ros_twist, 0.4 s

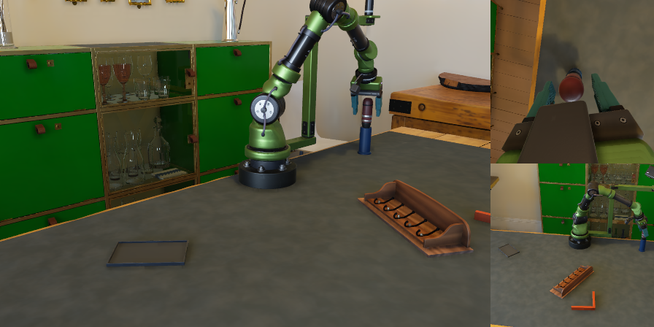R 31 452 152, -14 35 -93, 93 36 0, 68. Camera 920 -933 443, -71 65 -29, 68 74 0

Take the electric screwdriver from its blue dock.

twist: {linear: {x: -0.003, y: 0.008, z: -0.005}, angular: {x: 0.00, y: 0.00, z: 0.00}}
gripper: {position: 0.059}
